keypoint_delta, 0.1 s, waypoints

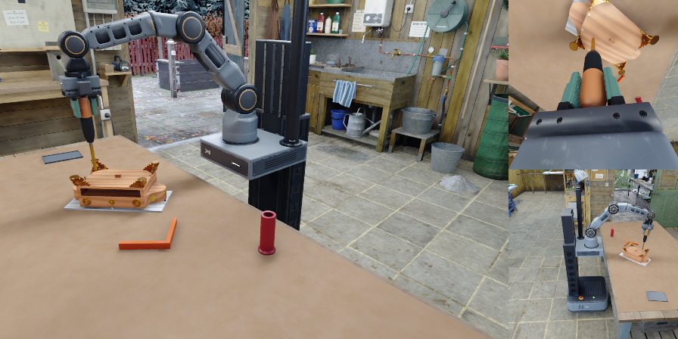R -495 243 992, 1 100 1, 77 -1 64, 33. Base. Camera 549, 1 39 92, 100 -3 0

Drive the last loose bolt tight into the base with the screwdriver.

R467509502508501510490501490 B500500500
